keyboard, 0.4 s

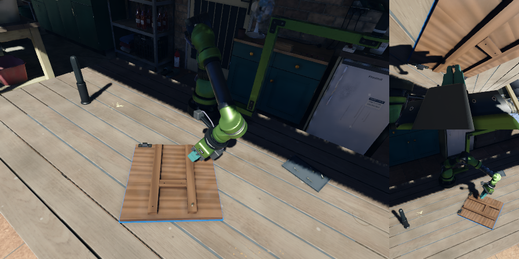R 37 515 505, -40 86 30, -60 0 -80, 6. Camera 593, 5 62 78, 100 -8 0

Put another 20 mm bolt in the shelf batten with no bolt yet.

> a39 r7 w26 k9 e1 l12 x6
